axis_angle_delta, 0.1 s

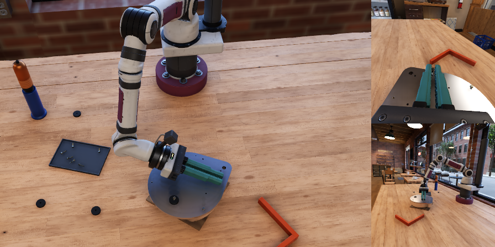R 452 37 87, 31 89 -32, 94 -34 -1, 6. Camera 985 -111 954, -64 8 -77, 12 99 0

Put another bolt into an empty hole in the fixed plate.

position: 0.0 0.0 -0.2; gripper: 0.7
